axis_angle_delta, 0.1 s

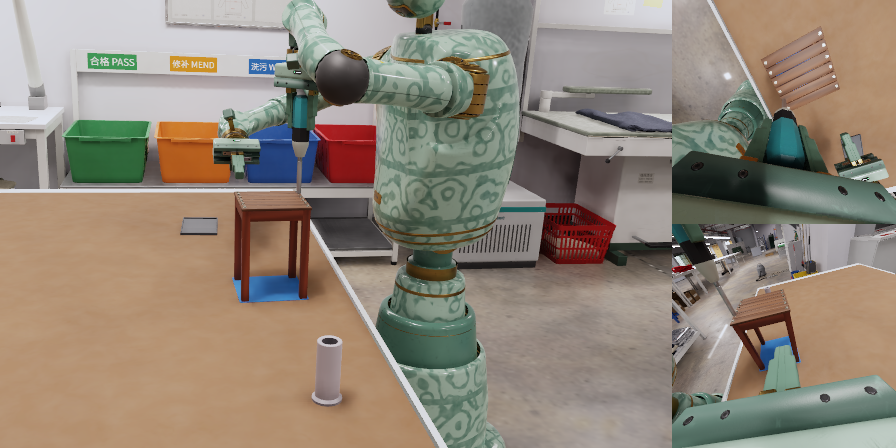R 476 -49 210, 0 94 -34, 100 0 1, 0. L 362 114 354, 0 0 -100, 80 -60 0, 34. Base. Camera 620 1620 588, -21 -94 -28, -98 21 5

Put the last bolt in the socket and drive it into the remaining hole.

right position: 0.0 0.0 0.0
left position: 0.1 0.0 -0.3; rotation: -0.46 -0.87 -0.18 0.1; gripper: 0.0
base: 0.0 0.0 0.0
